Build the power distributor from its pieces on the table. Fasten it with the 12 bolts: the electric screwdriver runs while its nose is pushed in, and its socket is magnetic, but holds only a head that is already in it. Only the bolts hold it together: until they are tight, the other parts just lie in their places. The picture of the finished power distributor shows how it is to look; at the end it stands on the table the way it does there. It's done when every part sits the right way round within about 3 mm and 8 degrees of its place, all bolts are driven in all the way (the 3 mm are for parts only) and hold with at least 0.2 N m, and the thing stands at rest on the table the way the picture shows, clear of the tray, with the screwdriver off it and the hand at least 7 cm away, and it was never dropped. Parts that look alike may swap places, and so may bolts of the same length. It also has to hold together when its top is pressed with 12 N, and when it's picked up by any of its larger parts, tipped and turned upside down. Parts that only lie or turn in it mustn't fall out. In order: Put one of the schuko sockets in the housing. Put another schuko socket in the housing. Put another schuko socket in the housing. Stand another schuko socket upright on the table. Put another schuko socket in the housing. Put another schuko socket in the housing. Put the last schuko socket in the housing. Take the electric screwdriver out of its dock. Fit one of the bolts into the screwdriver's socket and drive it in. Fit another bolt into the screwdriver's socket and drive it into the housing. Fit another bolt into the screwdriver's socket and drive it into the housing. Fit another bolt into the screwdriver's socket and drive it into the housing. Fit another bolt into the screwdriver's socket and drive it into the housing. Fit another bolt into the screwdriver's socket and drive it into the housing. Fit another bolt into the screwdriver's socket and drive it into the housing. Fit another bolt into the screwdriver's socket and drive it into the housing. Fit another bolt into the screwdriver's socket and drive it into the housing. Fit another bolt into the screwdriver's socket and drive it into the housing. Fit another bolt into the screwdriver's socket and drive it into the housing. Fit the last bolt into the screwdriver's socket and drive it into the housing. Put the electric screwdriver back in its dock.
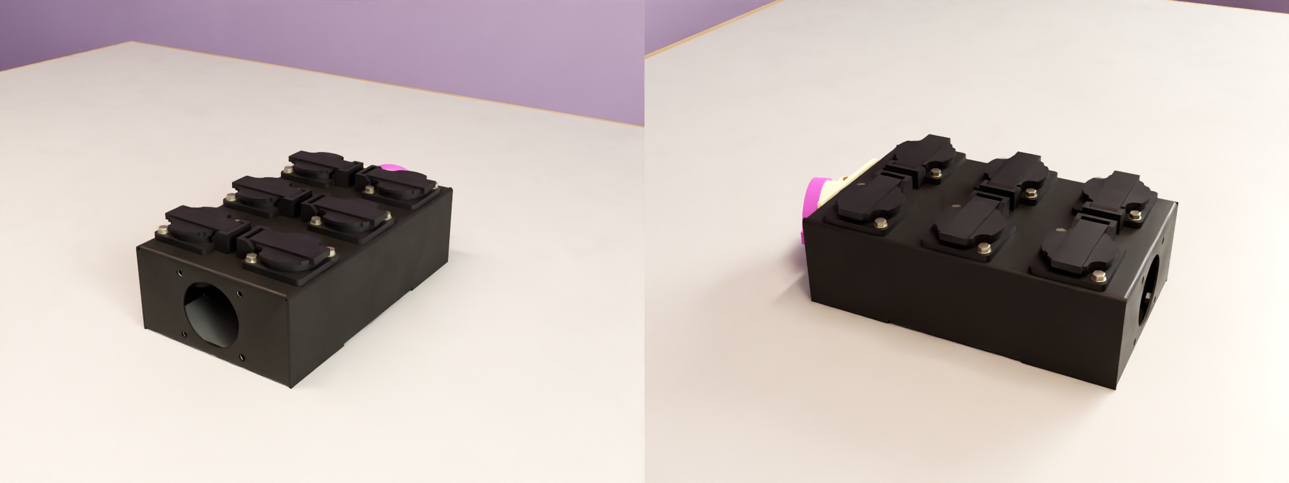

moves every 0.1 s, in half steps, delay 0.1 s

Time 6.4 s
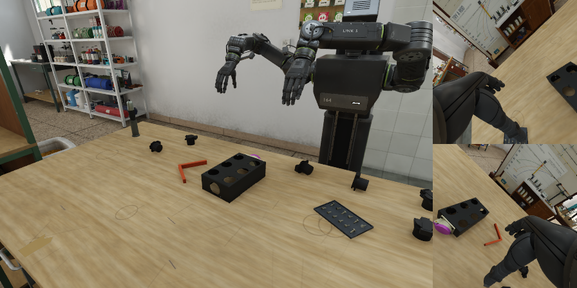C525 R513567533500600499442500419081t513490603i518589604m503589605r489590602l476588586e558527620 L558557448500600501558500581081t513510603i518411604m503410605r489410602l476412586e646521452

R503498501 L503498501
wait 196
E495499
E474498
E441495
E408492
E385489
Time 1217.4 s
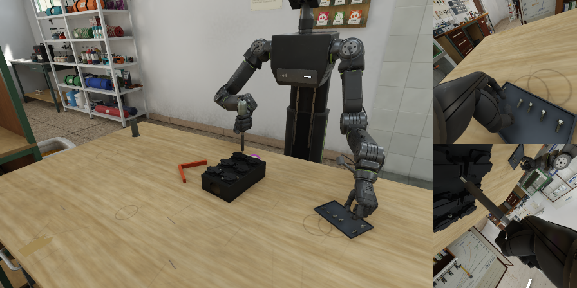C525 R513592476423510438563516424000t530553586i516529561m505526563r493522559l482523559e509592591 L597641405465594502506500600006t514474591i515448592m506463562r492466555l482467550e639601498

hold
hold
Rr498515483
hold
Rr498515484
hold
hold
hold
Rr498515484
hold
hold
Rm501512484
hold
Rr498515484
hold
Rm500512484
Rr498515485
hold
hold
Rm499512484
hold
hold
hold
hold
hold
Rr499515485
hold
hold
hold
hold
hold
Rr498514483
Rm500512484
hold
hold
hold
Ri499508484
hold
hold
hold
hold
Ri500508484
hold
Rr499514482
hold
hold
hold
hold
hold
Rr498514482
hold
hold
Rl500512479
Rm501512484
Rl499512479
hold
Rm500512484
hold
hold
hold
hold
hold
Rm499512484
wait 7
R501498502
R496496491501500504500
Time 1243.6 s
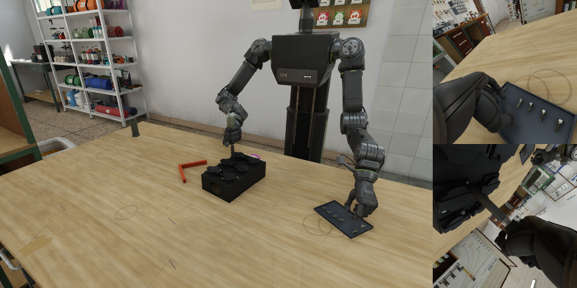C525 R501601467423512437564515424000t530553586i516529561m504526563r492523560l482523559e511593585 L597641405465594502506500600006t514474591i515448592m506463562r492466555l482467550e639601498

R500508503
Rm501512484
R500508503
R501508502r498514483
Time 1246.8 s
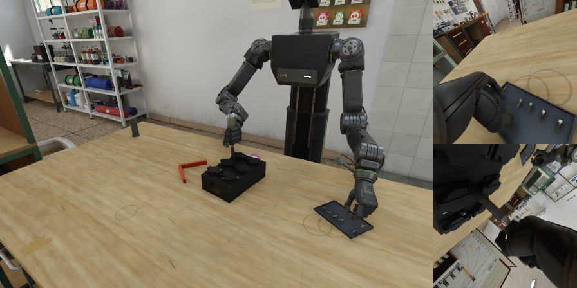C525 R502601467423511437564516425000t530553586i516529561m505526563r493522559l482523559e512593585 L597641405465594502506500600006t514474591i515448592m506463562r492466555l482467550e639601498

Rr499515485
Rl499512478
Rm500512483
Rl500512478
Rr498515485
Rm499512484
hold
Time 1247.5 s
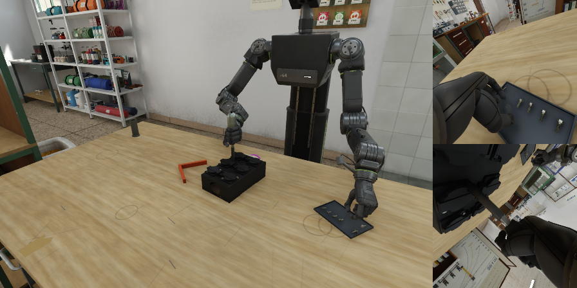C525 R502601467423511437564516424000t530553586i516529561m505526563r493522559l483523559e512593585 L597641405465594502506500600006t514474591i515448592m506463562r492466555l482467550e639601498

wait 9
Rm500512484
hold
hold
Rl499511478
hold
Rr498515486
hold
hold
Rm501512483
Rr498515485
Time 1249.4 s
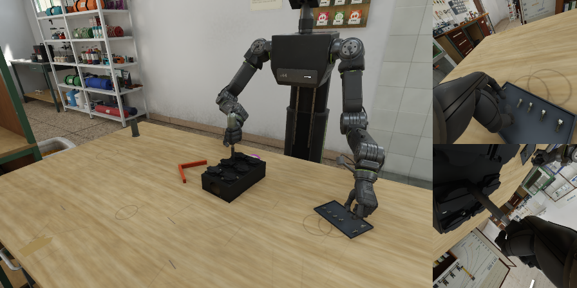C525 R502601467423511437564516424000t530553586i516529561m505526563r493523560l482523559e512593585 L597641405465594502506500600006t514474591i515448592m506463562r492466555l482467550e639601498

hold
hold
hold
Rm500512484
Rr498514484
hold
hold
hold
Rm499512484
Rr499514483
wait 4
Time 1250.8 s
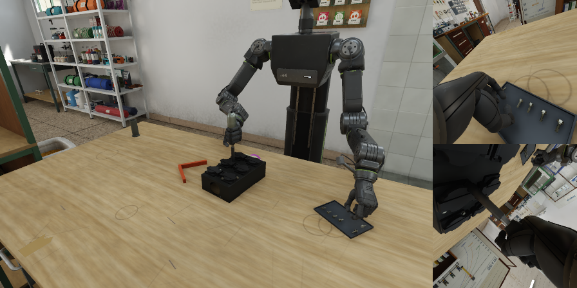C525 R502601467423511437564516424000t530553586i516529561m504526563r493523560l482523559e512593585 L597641405465594502506500600006t514474591i515448592m506463562r492466555l482467550e639601498

hold
hold
hold
Rm500512484r498514483
hold
hold
hold
hold
hold
hold
hold
hold
hold
Rr499514482
hold
Rm501512484
hold
Rr498515484
Rm500512484
hold
hold
hold
hold
Rr498515485
Rl499512479
hold
Rm499512484
hold
hold
hold
hold
hold
Rr498515485
Rm500512484
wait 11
Rm501512484
hold
hold
Rr498515486
Rm500512484
hold
hold
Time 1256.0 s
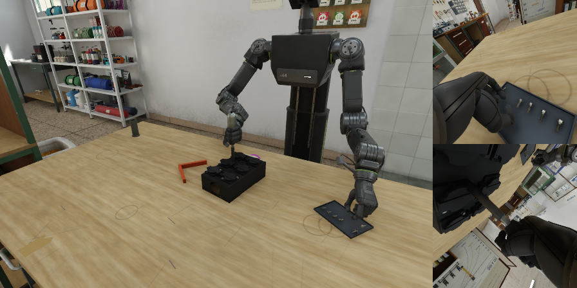C525 R502601467423511437563516424000t530553586i516529561m504526563r493522560l483523559e512593585 L597641405465594502506500600006t514474591i515448592m506463562r492466555l482467550e639601498

Rl498511478
Rr499514484
hold
Rm499512484
hold
hold
Rl499512479
Rr498514483
Ri501508484
Rm500512484l499512478
hold
hold
hold
Rl500512478
hold
hold
hold
hold
hold
Rl499512478
Rr498514483
Ri500508485
hold
hold
Rr499514482
hold
Rl498511479
hold
Rm501512484
Rr498515484
hold
Rm500512484
hold
hold
hold
hold
Rr498515485l500512478
hold
hold
Rm499512484
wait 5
Rm500512484
hold
Ri500507484l499512478
Rr498515485 L498500501
L496502501
L492504503
L492506503
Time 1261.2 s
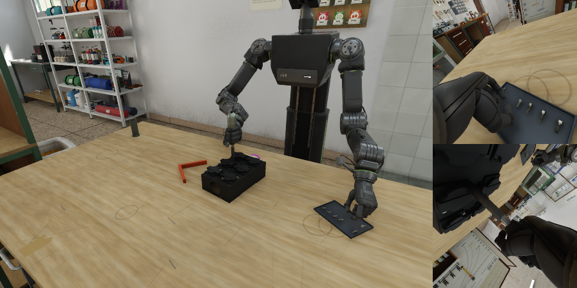C525 R502601467423511437563516424000t530553586i516529561m504526563r493522560l483523559e512593585 L596641405465594502506500600006t514474591i515448592m506463562r492466555l482467550e638601498

L492506503
Rl498511479 L491506502
L491506502
L491506502e502496493
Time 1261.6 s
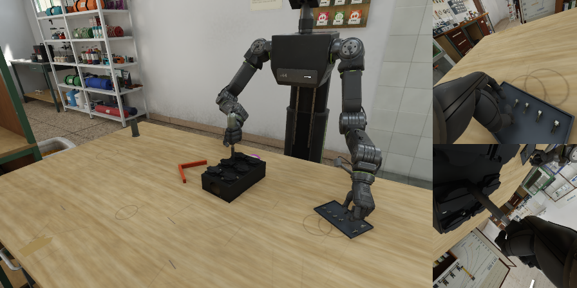C525 R502601467423511437563516424000t530553586i516529561m504526563r493522560l482523559e512593585 L594643405465594502506500600006t514474591i515448592m506463562r492466555l482467550e637601498

L491506502
L492506503e508496491
L491508504
L491508504
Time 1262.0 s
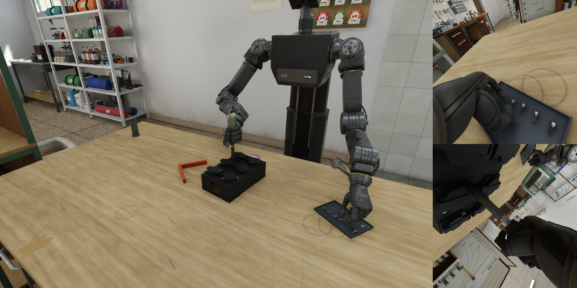C525 R502601467423511437563516424000t530553586i516529561m504526563r493522560l482523559e512594585 L593644405465594502506500600006t514474591i515448592m506463562r492466555l482467550e638601497

Rm501512484 L494508502
L497508502
Rl500512478 L498508501
L500508503
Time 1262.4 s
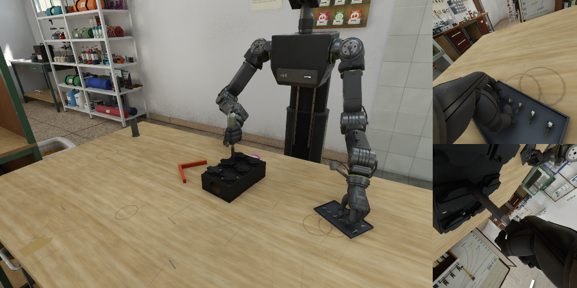C525 R502601467423511437563516424000t530553586i516529561m505526563r493522560l482523559e512594585 L592646405465594502506500600006t514474591i515448592m506463562r492466555l482467550e638600497

Rm500512484 L501506502
L501506502
L501506502
L501506502
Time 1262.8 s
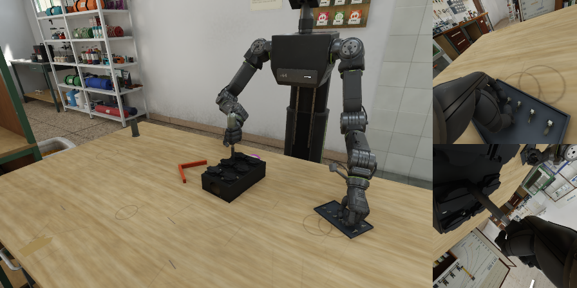C525 R502601467423511437563516424000t530553586i516529561m505526563r493522560l483523559e512593585 L592647405465594502506500600006t514474590i515448592m506463562r492466555l482467550e638600497

L502508503
R501498502502500499500 L501498502
Rm499512484
Li500499501
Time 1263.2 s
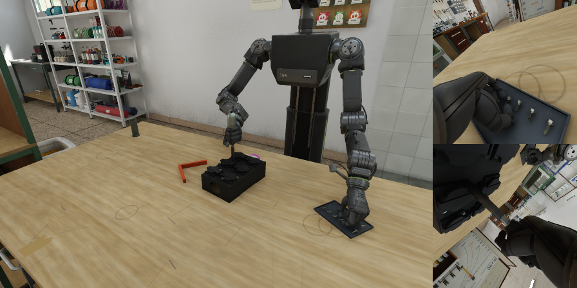C525 R502601467423511437563516424000t530553586i516529561m505526563r493522560l483523559e512593585 L592647405465594502506500600006t515474590i515448591m506463562r492466555l482467550e638600497

hold
hold
hold
Rl498512479 Lt500501501i499499500
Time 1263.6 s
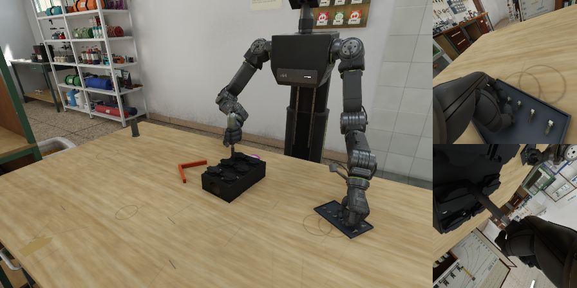C525 R502601467423511437563516424000t530553586i516529561m504526563r493522560l482523559e512593585 L592647405465594502506500600006t515474590i515447592m506463562r492466555l482467550e638600497

Rr498515486
Rl499512479
hold
Rm500512484
Rr499514484
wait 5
Rr498514483
hold
Rl498511478
hold
Rm501512484
hold
hold
L500498503i500501500
Rl499512479 Lt500499499i500502499
Rm500512484r498514483 Lt500496498i501504498m500500499r500500499l501500499
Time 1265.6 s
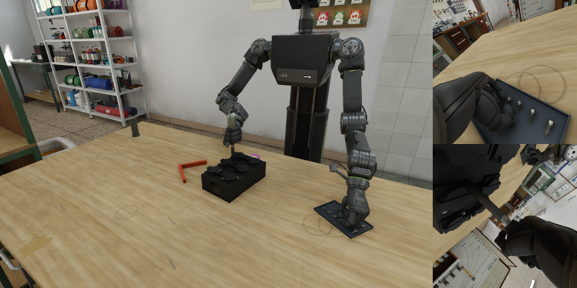C525 R502601467423511437563516424000t530553586i516529561m505526563r493523560l482523558e512593585 L592647405465594502506500600005t515474590i515448591m506463562r492466555l482467550e638600497

Lt501494498i501505498m500500497r500500497l501500498
Rl499512478 L500500503
Rm499512484 L501498502t500497499i500503499m500500497l501500498
Lt500498499m500500497r500500498l500500498
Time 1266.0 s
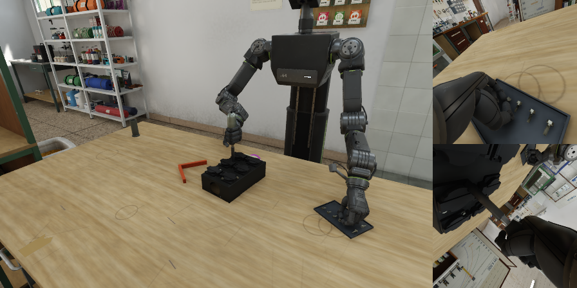C525 R502601467423511437563516424000t530553586i516529561m505526563r493523560l482523558e512593585 L592647405465594502506500600000t515468588i516453590m506463558r492466553l483467548e638600497

Rr499514482 L501496502t500498500i500502500r500500498l500500498
Lt500498500i500502500m500500497r500500498l500500498
Lr500500498l500500498
Rl500512478 Lt500502501i500499501m500500498r500500498
